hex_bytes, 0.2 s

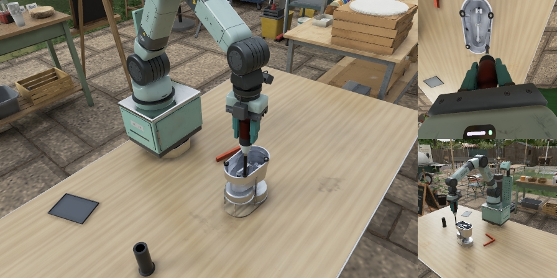R 73 511 663, 0 100 0, 85 0 -52, 37. Camera 848, -3 62 79, 100 5 0

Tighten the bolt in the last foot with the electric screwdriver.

7F780376F800800800B65
